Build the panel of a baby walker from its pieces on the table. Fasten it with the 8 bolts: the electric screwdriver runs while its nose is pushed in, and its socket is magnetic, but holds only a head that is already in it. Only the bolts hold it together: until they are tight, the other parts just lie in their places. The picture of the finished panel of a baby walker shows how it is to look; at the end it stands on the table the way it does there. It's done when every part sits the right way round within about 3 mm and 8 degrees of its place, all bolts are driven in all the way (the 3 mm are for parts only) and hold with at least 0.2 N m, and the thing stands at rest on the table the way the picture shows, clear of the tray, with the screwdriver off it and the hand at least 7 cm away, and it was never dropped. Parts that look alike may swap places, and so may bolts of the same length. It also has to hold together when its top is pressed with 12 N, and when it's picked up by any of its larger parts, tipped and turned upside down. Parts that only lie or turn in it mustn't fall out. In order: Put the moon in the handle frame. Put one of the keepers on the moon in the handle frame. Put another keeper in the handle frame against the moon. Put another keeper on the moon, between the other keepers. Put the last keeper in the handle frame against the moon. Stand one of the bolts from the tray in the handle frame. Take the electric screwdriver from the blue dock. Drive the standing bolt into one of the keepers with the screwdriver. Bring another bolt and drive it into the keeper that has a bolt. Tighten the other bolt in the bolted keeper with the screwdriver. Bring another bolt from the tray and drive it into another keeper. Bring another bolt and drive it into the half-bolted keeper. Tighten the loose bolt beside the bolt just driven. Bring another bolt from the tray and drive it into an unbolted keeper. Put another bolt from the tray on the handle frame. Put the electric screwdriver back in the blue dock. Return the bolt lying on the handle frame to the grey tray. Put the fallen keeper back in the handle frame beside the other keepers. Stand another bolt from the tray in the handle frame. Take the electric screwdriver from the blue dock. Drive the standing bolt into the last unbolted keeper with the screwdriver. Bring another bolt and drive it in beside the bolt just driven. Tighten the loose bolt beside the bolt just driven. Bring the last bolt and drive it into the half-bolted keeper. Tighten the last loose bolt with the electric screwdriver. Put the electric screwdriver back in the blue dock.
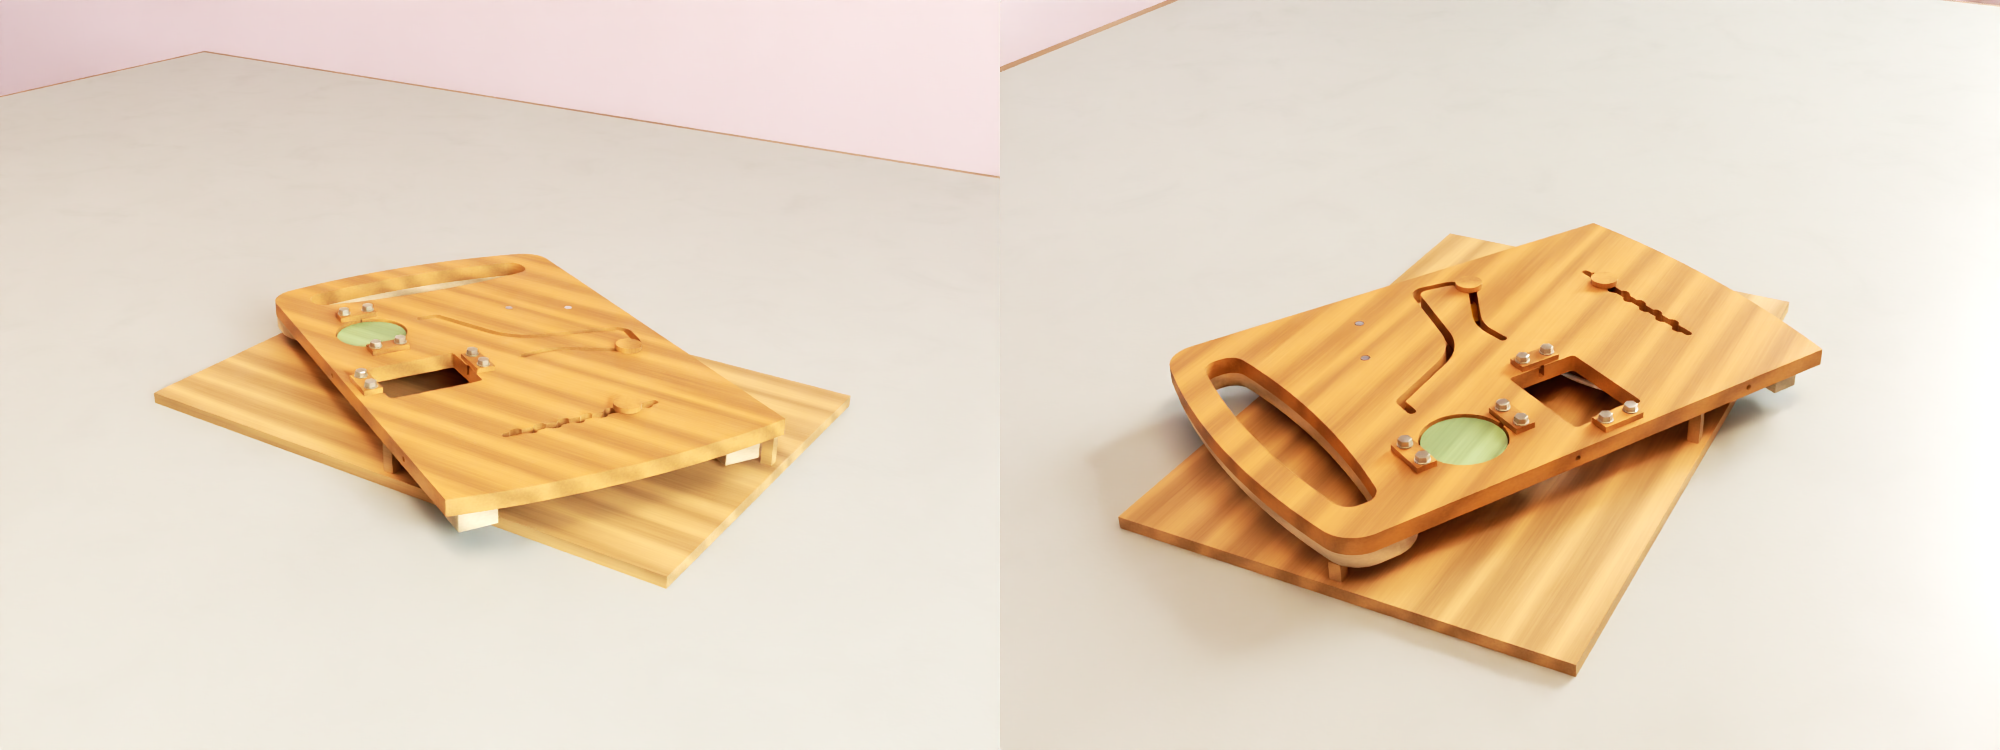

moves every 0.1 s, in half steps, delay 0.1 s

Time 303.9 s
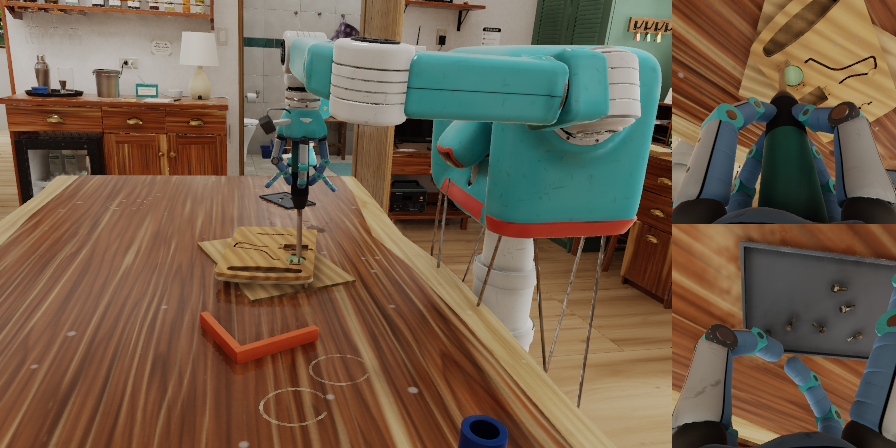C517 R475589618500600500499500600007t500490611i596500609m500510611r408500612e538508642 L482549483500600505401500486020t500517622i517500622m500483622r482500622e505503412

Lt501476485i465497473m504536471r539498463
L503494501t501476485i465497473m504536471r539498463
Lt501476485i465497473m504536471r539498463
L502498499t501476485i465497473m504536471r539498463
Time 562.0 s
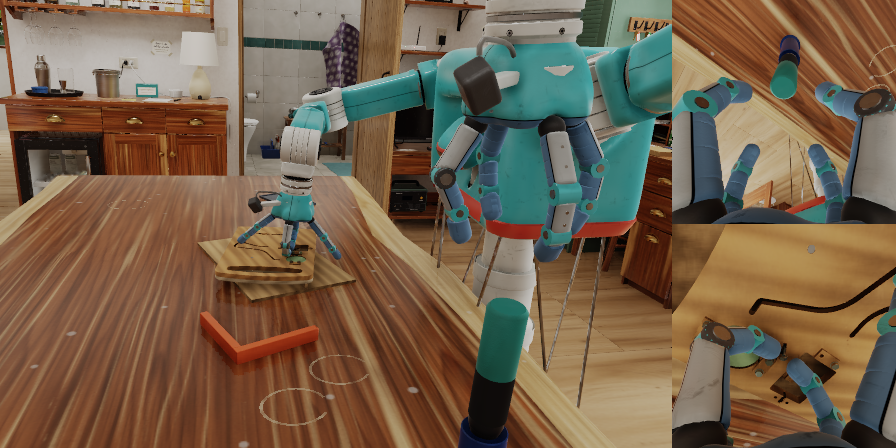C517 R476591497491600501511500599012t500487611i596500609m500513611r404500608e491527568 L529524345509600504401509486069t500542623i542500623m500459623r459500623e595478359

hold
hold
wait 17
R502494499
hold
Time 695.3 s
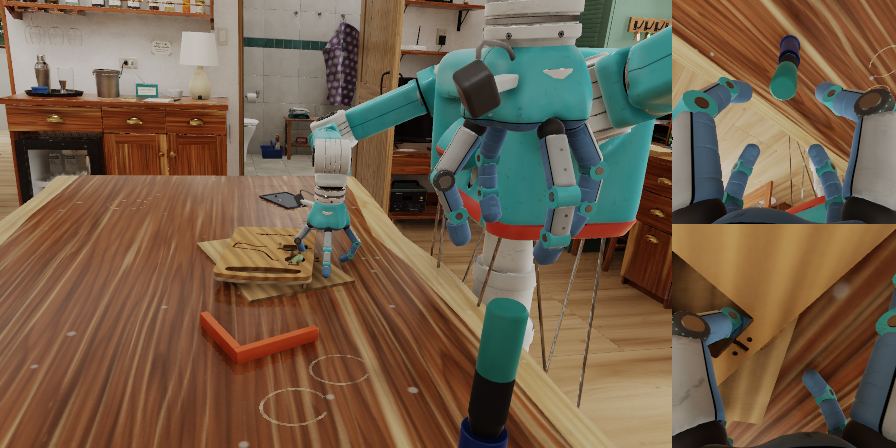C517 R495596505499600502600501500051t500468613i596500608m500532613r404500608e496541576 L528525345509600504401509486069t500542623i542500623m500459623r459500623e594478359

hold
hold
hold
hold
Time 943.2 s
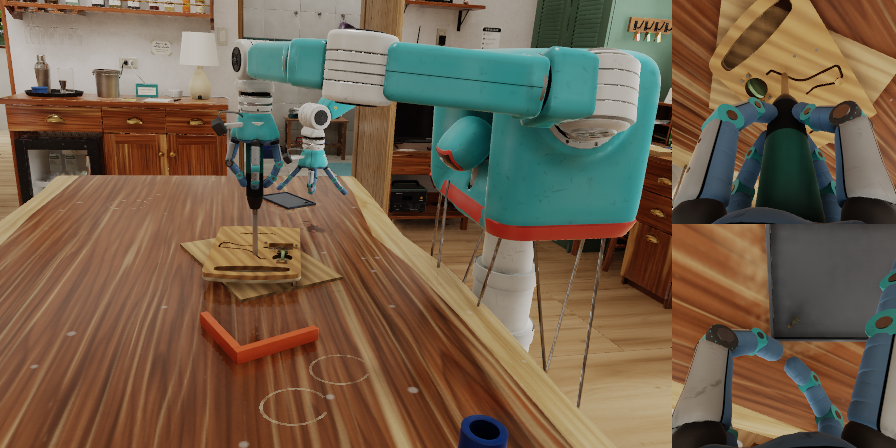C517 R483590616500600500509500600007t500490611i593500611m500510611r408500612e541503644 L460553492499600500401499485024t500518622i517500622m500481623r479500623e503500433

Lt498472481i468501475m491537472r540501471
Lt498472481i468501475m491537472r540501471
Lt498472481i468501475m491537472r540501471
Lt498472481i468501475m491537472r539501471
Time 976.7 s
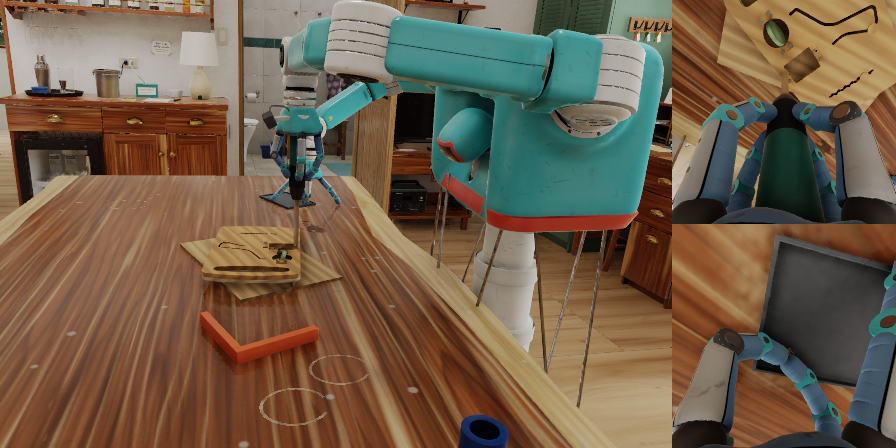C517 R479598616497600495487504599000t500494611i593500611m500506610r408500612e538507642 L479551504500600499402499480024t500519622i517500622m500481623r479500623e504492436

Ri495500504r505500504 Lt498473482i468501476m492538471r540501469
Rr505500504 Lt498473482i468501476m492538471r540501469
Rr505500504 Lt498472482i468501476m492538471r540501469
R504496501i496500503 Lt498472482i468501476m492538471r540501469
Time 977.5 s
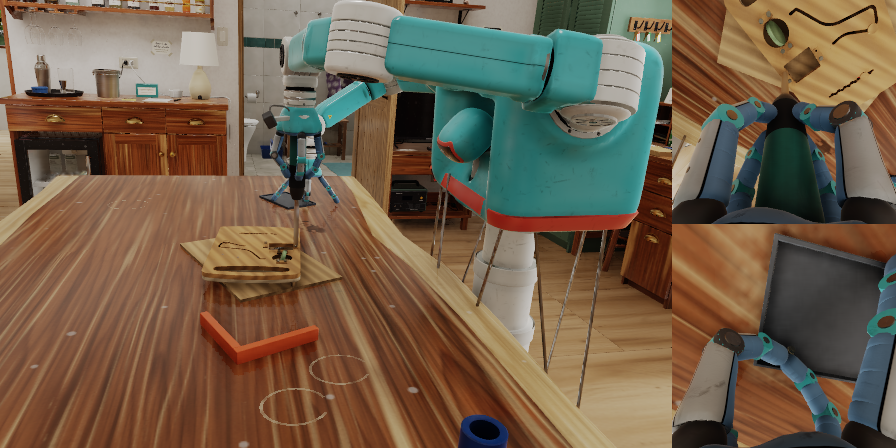C517 R479596616499600498488502599000t500495611i589500614m500506610r413500616e537507642 L479551504500600499402499480024t500519622i517500622m500481623r479500623e504492436

R484500497502500499500r504500502 Lt498473482i467501476m492538471r540501469
R491508499r503500502 Lt498473482i467501476m492538471r540501469
R496508501i498500501r501500500 Lt498472482i467501476m492538471r540501469
R500504500t500501499i499500500m500498499 Lt498472482i467501476m492538471r540501469
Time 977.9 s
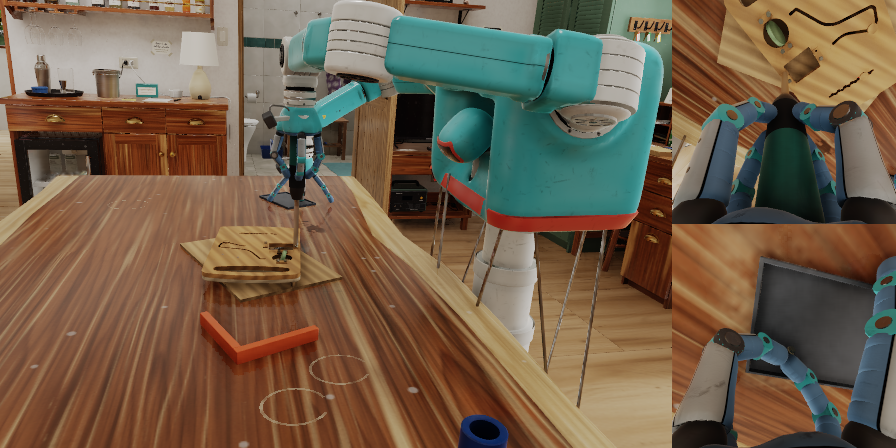C517 R475596615500600500488500599000t500495611i586500616m500506610r415500617e534509641 L479551504500600499402499480024t500519622i517500622m500481623r479500623e504492436

Rt500501500i501500500m500499500r498500499 Lt498473482i467501476m492538471r540501469
Rt500498500m500502500 Lt498473482i467501476m492538471r540501469
Rt500497500m500503500 Lt498472482i467501476m492538471r540501469
Rt500495500m500504500 Lt498472482i467501476m492538471r540501469
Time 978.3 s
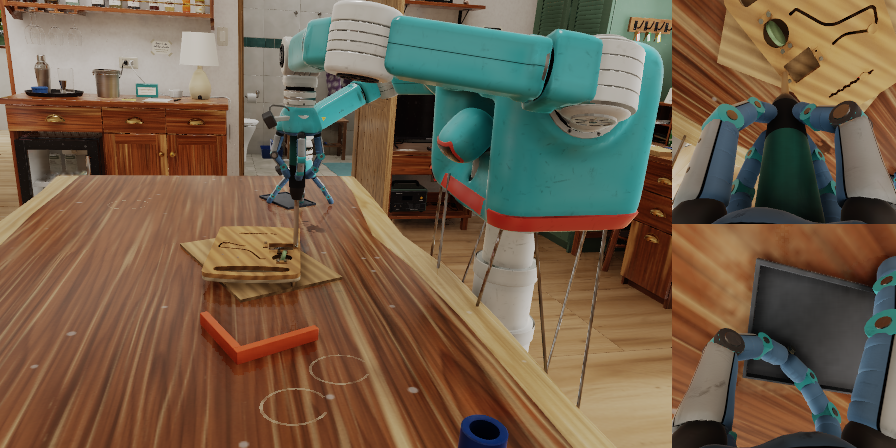C517 R475597615500600500488500599000t500494611i587500616m500506611r413500616e534510641 L479551504500600499402499480024t500519622i517500622m500481623r479500623e504492436

Ri504500496r496500497 Lt498473482i467501476m492538471r540501469
Ri507500494r493500495 Lt498473482i467501476m492538471r540501469
Ri506500495r493500494 Lt498472482i467501476m492538471r540501469
Ri506500495r494500495 Lt498472482i467501476m492538471r540501469
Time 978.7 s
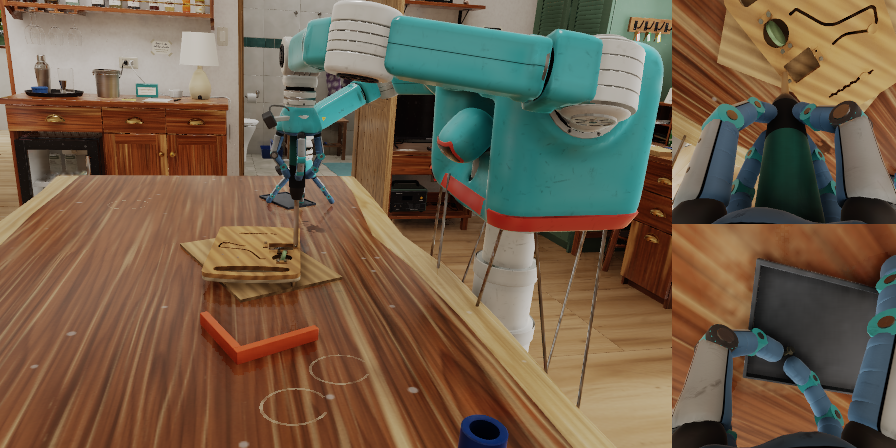C517 R475597615500600500488500599007t500490611i591500613m500510611r409500613e534510641 L479551504500600499402499480024t500519622i517500622m500481623r479500623e504492436

Ri504500497 Lt498473482i467501476m492538471r540501469
Lt498473482i467501476m492538471r540501469
Rr499500499 Lt498472482i467501476m492538471r540501469
Lt498472482i467501476m492538471r540501469
Lt498473482i467501476m492538471r540501469
Lt498473482i467501476m492538471r540501469
Lt498472482i467501476m492538471r540501469
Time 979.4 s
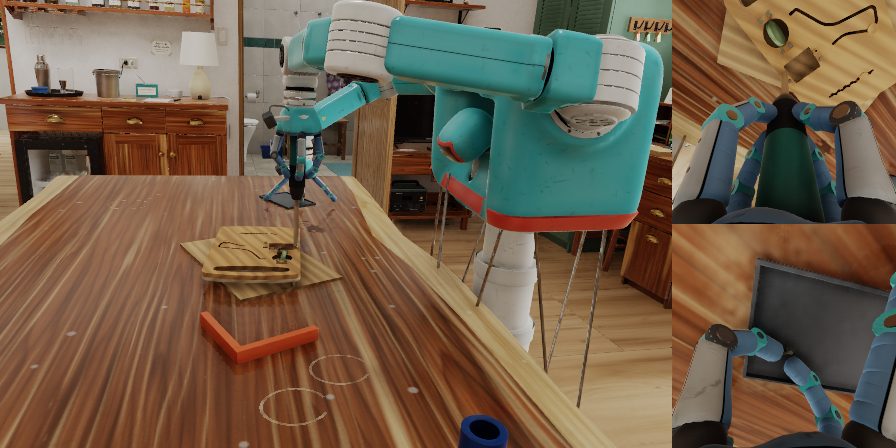C517 R475597615500600500488500599007t500490611i596500609m500510611r404500608e534510641 L479551504500600499402499480024t500519622i517500622m500481623r479500623e504492436

Lt498472482i467501476m492538471r540501469
R503494501 Lt498473482i467501476m492538471r540501469
R508476504 Lt498473482i467501476m492538471r540501469
R515458506 Lt498472482i467501476m492538471r540501469
R515460508498500501500 Lt498472482i467501476m492538471r540501469
R513472506 Lt498473482i467501476m492538471r540501469
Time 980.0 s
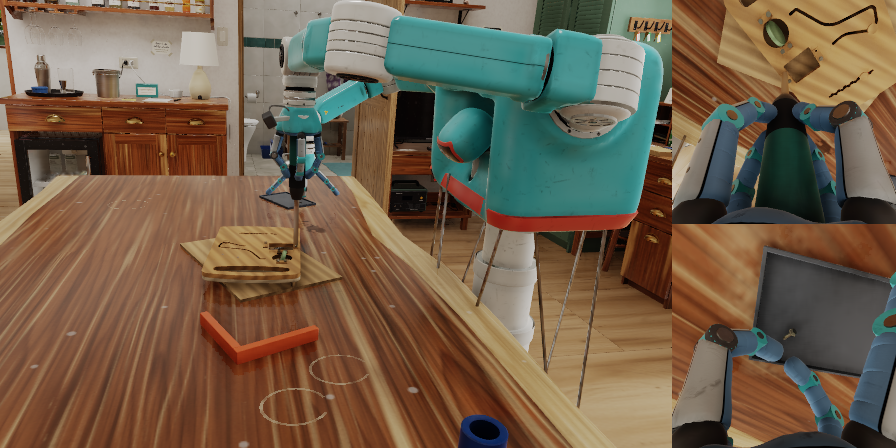C517 R477592616500600500487500599007t500490611i596500609m500510611r404500608e536506642 L479551504500600499402499480024t500519622i517500622m500481623r479500623e504492436

R508484504 Lt498473482i467501476m492538471r540501469
Lt498472482i467501476m492538471r540501469
Lt498472482i467501476m492538472r540501469
R503496501 Lt498473482i467501476m492538471r540501469
Lt498473482i467501476m492538471r540501469
R502496499 Lt498472482i467501476m492538471r540501469
Lt498472482i467501476m492538472r540501469
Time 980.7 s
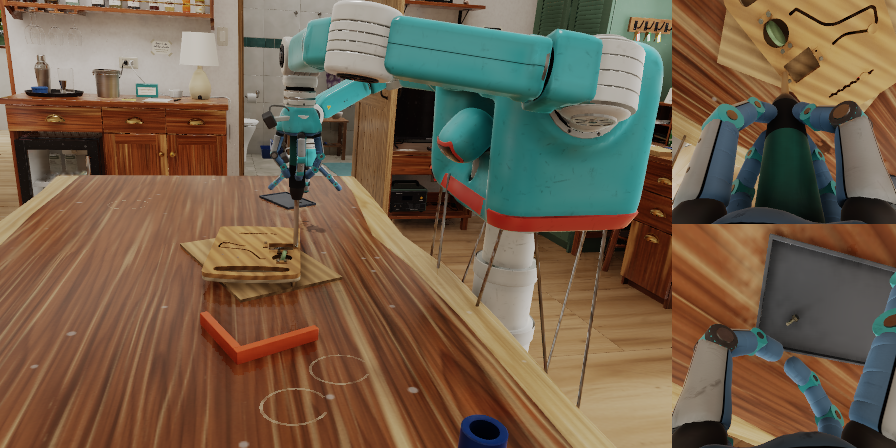C517 R478589617500600499487501599007t500490611i596500609m500510611r404500608e538503643 L479551504500600499402499480024t500519622i517500622m500481623r479500623e504492436

Lt498472482i467501476m492538471r540501469
Lt498473482i467501476m492538471r540501469
Lt498473482i467501476m492538471r540501469
Lt498472482i467501476m492538471r540501469
Lt498472482i467501476m492538472r540501469
Lt498472482i467501476m492538471r540501469
Lt498473482i467501476m492538471r540501469
Lt498473482i467501476m492538471r540501469
Lt498472482i467501476m492538471r540501469
Lt498472482i467501476m492538472r540501469
Lt498472482i467501476m492538471r540501469
Lt498473482i467501476m492538471r540501469
Lt498473482i467501476m492538471r540501469
Lt498472482i467501476m492538472r540501469
Lt498472482i467501476m492538472r540501469
Lt498472482i467501476m492538471r540501469
Lt498473482i467501476m492538471r540501469
Lt498473482i467501476m492538471r540501469
Lt498472482i467501476m492538471r540501469
Lt498472482i467501476m492538472r540501469
Lt498472482i467501476m492538471r540501469
Lt498473482i467501476m492538471r540501469
Lt498473482i467501476m492538471r540501469
Lt498472482i467501476m492538472r540501469
Lt498472481i467501475m492538471r540501468
Lt498472482i467501476m492538471r540501469
Lt498473482i467501475m492538471r540501469
Lt498473482i467501475m493538471r540501469
Lt498472482i467501476m493538471r540501469
Lt498472481i467501475m493538471r540501469
R497500499 Lt498472482i467501476m493538471r540501469
R495506497 Lt498473482i467501475m493538471r540501469
R490514495 Lt498473482i467501475m493538471r540501469
R483522493502500499500 Lt498472482i467501476m493538471r540501469
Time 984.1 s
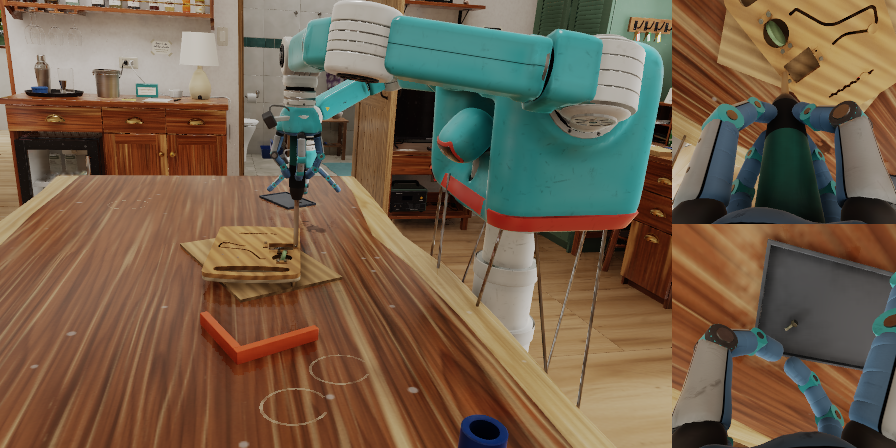C517 R477591616500600499488501599007t500490611i596500609m500510611r404500608e537505642 L479551504500600499402499480024t500519622i517500622m500481623r479500623e504492436

R485524494 Lt498472481i467501475m493538471r540501469
R495518497 Lt498472482i467501476m493538472r540501469
R502512499 Lt498473482i467501475m493538471r540501469
R502506499 Lt498473482i467501475m493538471r540501469
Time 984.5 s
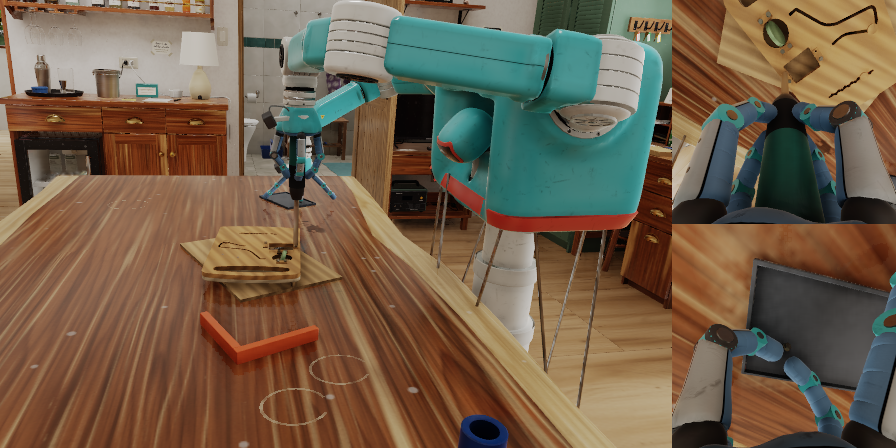C517 R475596615501600500488500599007t500490611i596500609m500510611r404500608e534509641 L479551504500600499402499480024t500519622i517500622m500481623r479500623e504492436

R502504499 Lt498472482i467501476m493538471r540501469
R503504501 Lt498472481i467501475m493538471r540501469
Lt498472482i467501476m493538472r540501469
Rm500501501 Lt498473482i467501475m493538471r540501469
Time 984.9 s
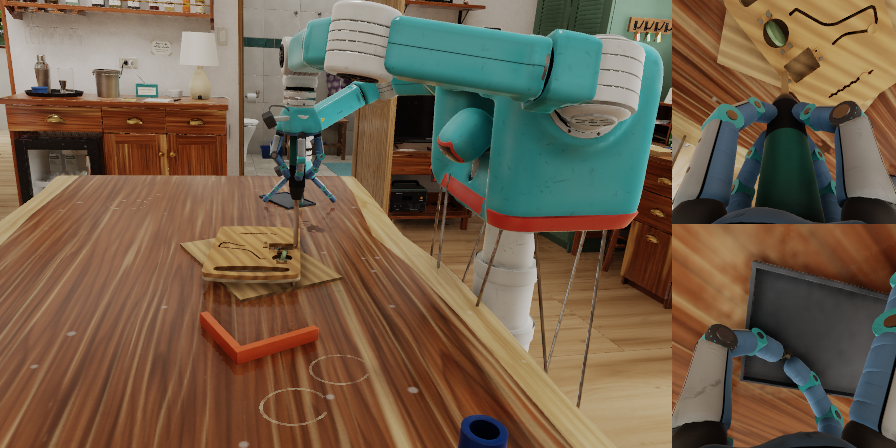C517 R475598615500600500487500599007t500490611i596500609m500510610r404500608e534511640 L479551504500600499402499480024t500519622i517500622m500481623r479500623e504492436

Lt498473482i467501475m493538471r540501469
Lt498472482i467501476m493538471r540501469
Rt500499501 Lt498472481i467501475m493538471r540501469
Lt498472482i467501475m493538471r540501469
Rt500504501m500496501 Lt498473482i467501475m493538471r540501469
R502500499 Lt498473482i467501475m493538471r540501469
Rt500505500m500495500 Lt498472482i467501476m493538471r540501469
Rt500503500 Lt498472481i467501475m493538471r540501469
Rt500502499m500497498r501500501 Lt498472482i467501475m493538471r540501469
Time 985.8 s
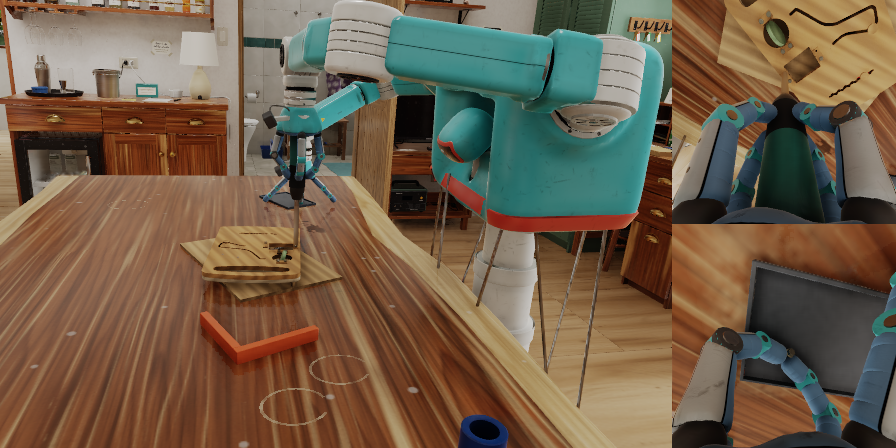C517 R475598615500600500488500599000t500494611i596500609m500506611r404500608e534511640 L479551504499600499402499480024t500519622i517500622m500481623r479500623e504492436

Rt500502497i497500503m500495496r505500504 Lt498473482i467501475m493538471r540501469
Ri494500505 Lt498473482i467501475m493538471r540501469
Rt500503498m500495497r505500504 Lt498472482i467501475m493538471r540501469
R502500499i495500504r505500504 Lt498472481i467501475m493538471r540501469
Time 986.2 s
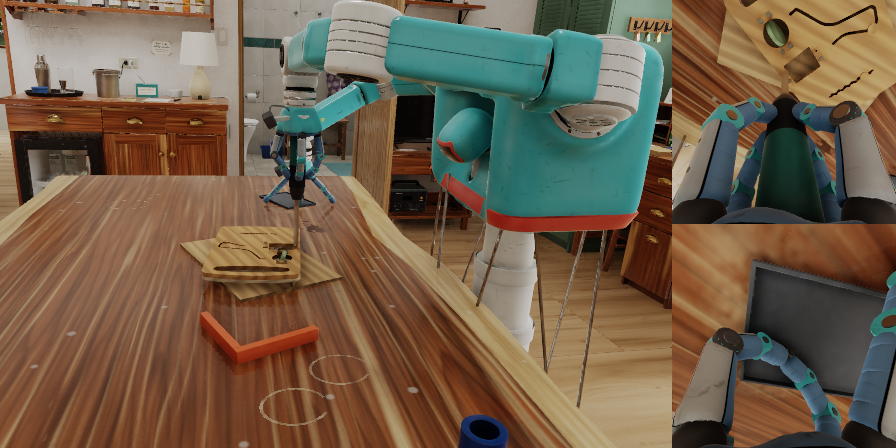C517 R475598615500600500488500599000t500494610i593500611m500506610r407500611e534511640 L479551504500600499402499480024t500519622i517500622m500481623r479500623e504492436

Ri495500504r505500504 Lt498472482i467501475m493538471r540501469
Rr506500504 Lt498473482i467501475m493538471r540501469
Re504512501 Lt498473482i467501475m493538471r540501469
Rr506500504 Lt498472482i467501475m493538471r540501469
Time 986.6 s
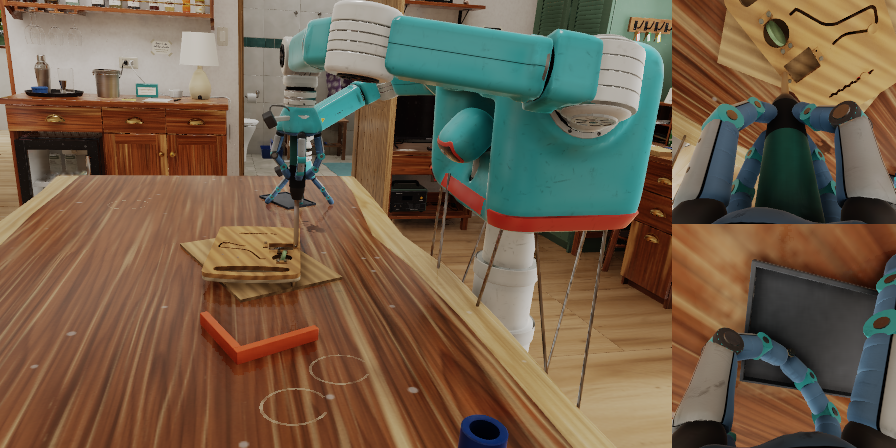C517 R475598615500600500488500599000t500494610i590500614m500506610r411500614e534511640 L479551504499600499402499480024t500519622i517500622m500481623r479500623e504492436

R502496499t500503499i498500502m500496498 Lt498472481i467501475m493538471r540501468
R502490499t500502499i498500501 Lt498472482i467501475m493538471r540501469
R502482499i499500500m500497498r503500502 Lt498473482i467501475m493538471r540501469
R502474499t500501499i503500498m500498499r501500500 Lt498473482i467501475m493538471r540501469
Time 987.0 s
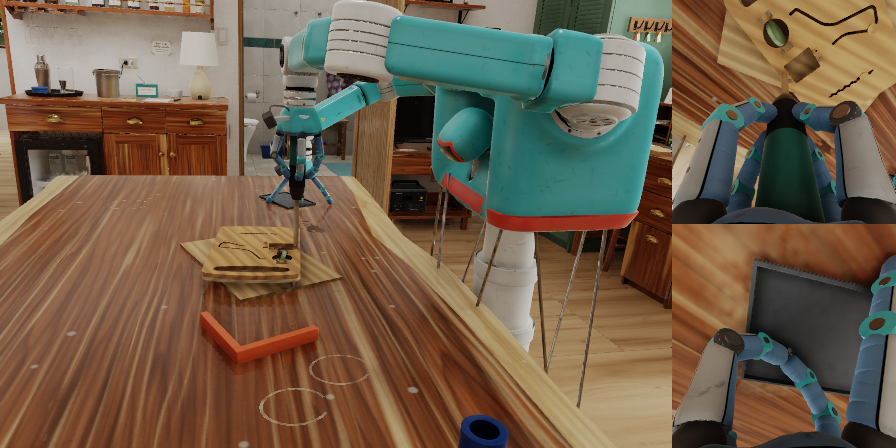C517 R475597615500600500488500599000t500495611i588500616m500506611r414500617e535511641 L479551504500600499402499480024t500519622i517500622m500481623r479500623e504492436

R500474500i506500496r497500498 Lt498472482i467501475m493538471r540501469
R500482500r496500497 Lt498472481i467501475m493538471r540501469
R500490500i504500497r496500497 Lt498472482i467501475m493538471r540501469
Lt498473482i467501475m493538471r540501469
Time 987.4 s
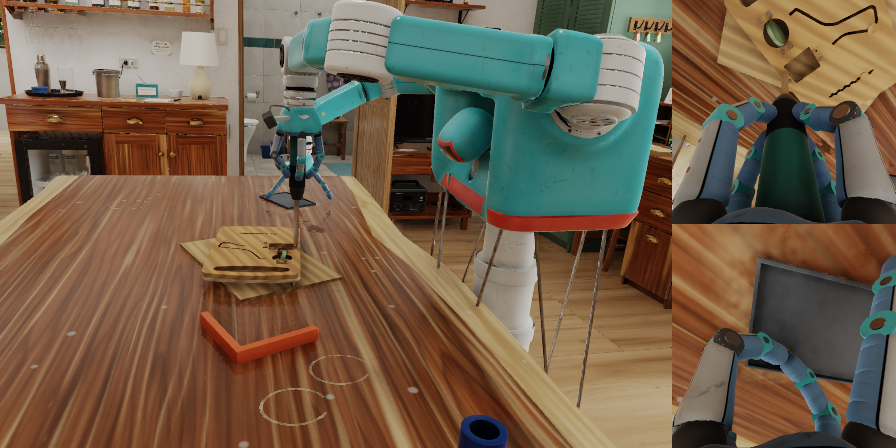C517 R475593615500600500488500599000t500494611i589500615m500506611r414500616e535509641 L479551504500600499402499480024t500519622i517500622m500481623r479500623e504492436

R502494499r498500499 Lt498473482i467501475m493538471r540501469
Ri502500498 Lt498472482i467501475m493538471r540501469
Lt498472481i467501475m493538471r540501468
Ri501500499 Lt498472482i467501475m493538471r540501469
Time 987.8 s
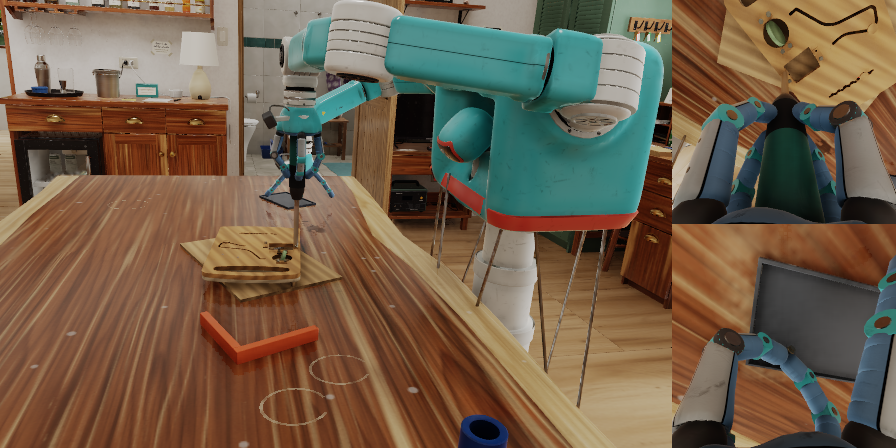C517 R475593615500600500487500599000t500494611i591500613m500506611r410500614e535509641 L479551504500600499402499480024t500519622i517500622m500481623r479500623e504492436

Lt498473482i467501475m493538471r540501469
Lt498473482i467501475m493538471r540501469
Lt498472482i467501475m493538471r540501469
Lt498472481i467501475m493538471r540501468
Lt498472482i467501475m493538471r540501469
Lt498473482i467501475m493538471r540501469
Lt498473482i467501475m493538471r540501469
Lt498472482i467501475m493538471r540501469
Lt498472481i467501475m493538471r540501468
Lt498472482i467501475m493538471r540501469
Lt498473482i467501475m493538471r540501469
Lt498473482i467501475m493538471r540501469
Lt498472482i467501475m493538471r540501469
Lt498472481i467501475m493538471r540501468
Lt498472482i467501475m493538471r540501469
Lt498473482i467501475m493538471r540501469
Lt498473482i467501475m493538471r540501469
Lt498472482i467501475m493538471r540501469
Lt498472481i467501475m493538471r540501468
Lt498472482i467501475m493538471r540501469
Lt498473482i467501475m493538471r540501469
Lt498473482i467501475m493538471r540501469
Lt498472482i467501475m493538471r540501469
Lt498472481i467501475m493538471r540501468
Lt498472482i467501475m493538471r540501469
Lt498473482i467501475m493538471r540501469
Lt498473482i467501475m493538471r540501469
Lt498472482i467501475m493538471r540501469
Lt498472481i467501475m493538471r540501468
Lt498472482i467501475m493538471r540501469
Lt498473482i467501475m493538471r540501469
Lt498473482i467501475m493538471r540501469
Lt498472482i467501475m493538471r540501469
Lt498472481i467501475m493538471r540501468
Lt498472482i467501475m493538471r540501469
Lt498473482i467501475m493538471r540501469
Lt498473482i467501475m493538471r540501469
Lt498472482i467501475m493538471r540501469
Lt498472482i467501475m493538471r540501469
Lt498472482i467501475m493538471r540501469
R499492492500502500500 L500482494500504500500t498473482i467501475m493538471r540501469
R498484482500504500500 L499466485500508500500t498473482i467501475m493538471r540501469
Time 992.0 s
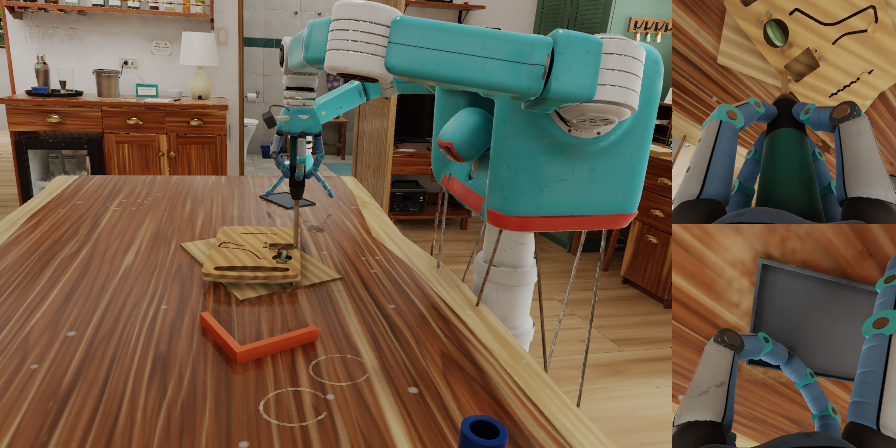C517 R475593615500600500488500599000t500494611i591500613m500506611r410500614e535509641 L479551504500600499402499481024t500519622i517500622m500481623r479500623e504492436

R497470465500506500500 L494464456t498472482i467501475m493538471r540501469
R497462453500510500500 L487476422501504502500t498472481i467501475m493538471r540501468
R494460445500512500500 L483484403t498472482i467501475m493538471r540501469
R493462441500512500500 L481486399t498473482i467501475m493538471r540501469
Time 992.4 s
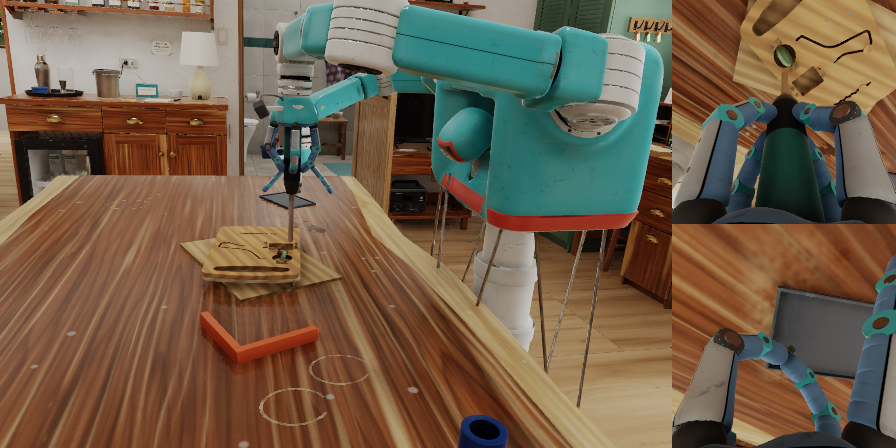C517 R473587607500600500494500600000t500494611i591500613m500506611r410500614e533508640 L476546491499600500401499485024t500519622i517500622m500481623r479500623e504489427

R494468443500514500500 L483488403t498473482i467501475m493538471r540501469
R496474442500516500500 L485492404t498472481i467501475m493538471r540501468
R496480438500518500500 L484492402t498472481i467501475m493538471r540501468
R495484434500518500500 L484488402t498472482i467501475m493538471r540501469
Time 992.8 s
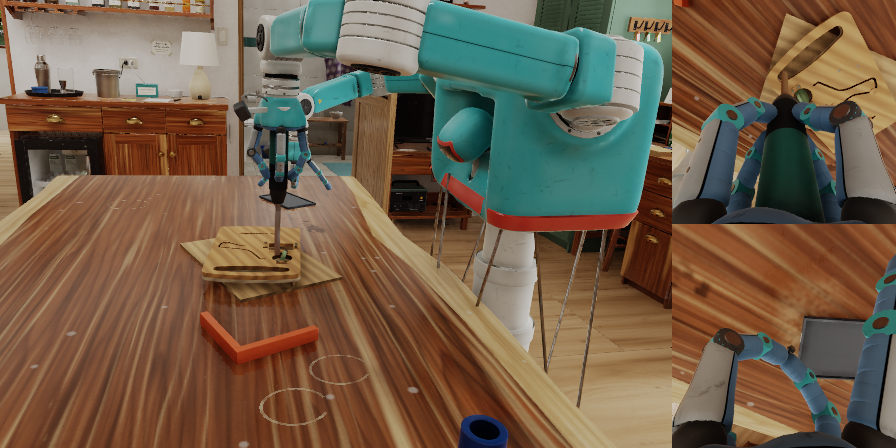C517 R472581592500600500507500600000t500494611i591500613m500506611r410500614e526510636 L472545467499600500401499485024t500519622i517500622m500481623r479500623e509488404

R496490436500518500500 L486486408t498473482i467501475m493538471r540501469
R496496436501520502500 L488486418t498473482i467501475m493538471r540501469
R495498434499520503500 L491490440t498472481i467501475m493538471r540501468
R493500435498518501500 L496492463t498472481i467501475m493538471r540501468
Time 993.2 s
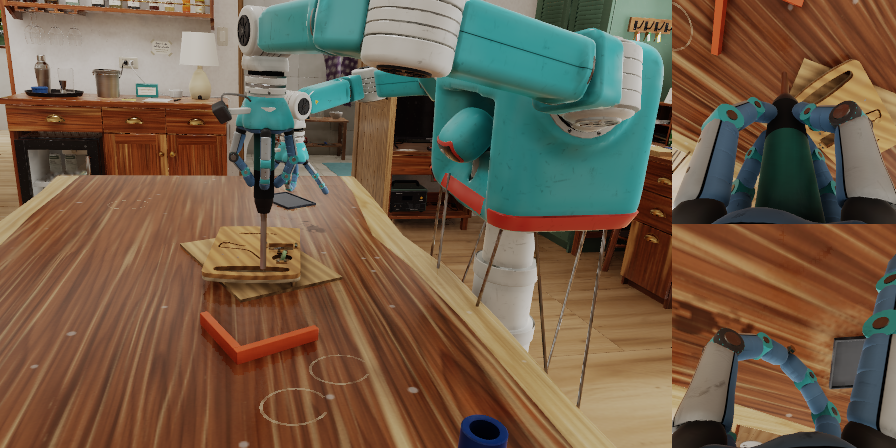C517 R470580577500600500522500598000t500494611i591500613m500506611r410500614e519515630 L469543449499600500401499485024t500519622i517500622m500481623r479500623e514488393

R493498435500518500500 L499492484t498472482i467501475m493538471r540501469
R495498434500520500500 L501494496t498473482i467501475m493538471r540501469
R496496436500520500500 Lt498472482i467501475m493538471r540501469
R496496436500520500500 Lt498472481i467501475m493538471r540501468
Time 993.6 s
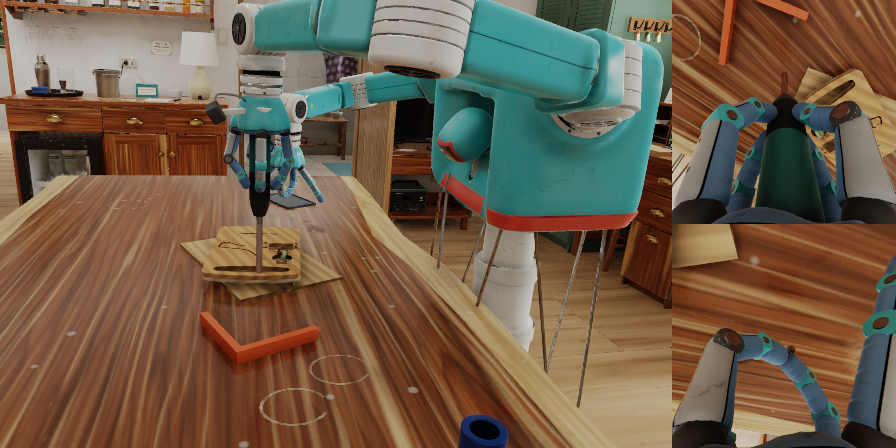C517 R469580565500600500534500594000t500494611i591500613m500506611r410500614e513519624 L468543447499600500401499485024t500519622i517500622m500481623r479500623e515488391

R493498433500520500500 Lt498472481i467501475m493538471r540501468
R493498435500520500500 Lt498472482i467501475m493538471r540501469
R493496435500520500500 Lt498473482i467501475m493538471r540501469
R495496434500518500500e467508450 Lt498472482i467501475m493538471r540501469
